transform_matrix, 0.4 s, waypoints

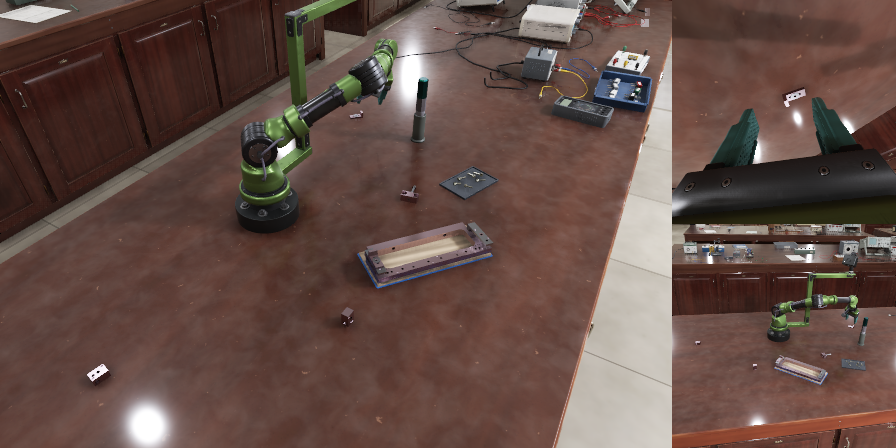R 2 557 872, -38 27 -89, -77 -63 14, 62. Camera 727 -774 1572, -42 65 -63, 85 53 -2
matrix: 0.519 -0.766 -0.379 0.002 -0.731 -0.627 0.268 0.557 -0.443 0.138 -0.886 0.872; gripper: 0.062

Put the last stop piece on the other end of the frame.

matrix: 0.592 -0.727 -0.348 -0.082 -0.630 -0.686 0.363 0.614 -0.503 0.004 -0.864 0.819
